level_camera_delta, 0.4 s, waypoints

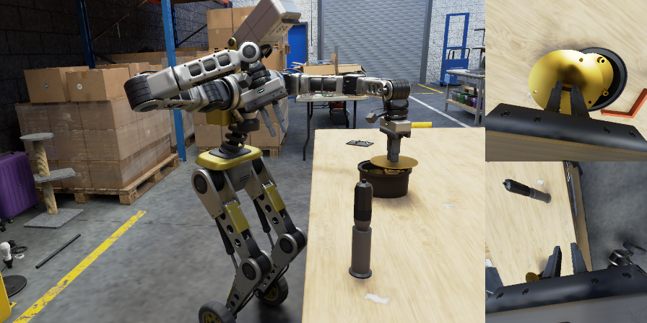R 81 192 918, 32 91 -28, -92 37 16, 19. L 452 334 1089, 0 100 0, -6 0 100, 17. Base. Camera 467, -2 28 96, 100 6 0

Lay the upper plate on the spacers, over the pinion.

R500500500 L497510536500500500483 B500500500
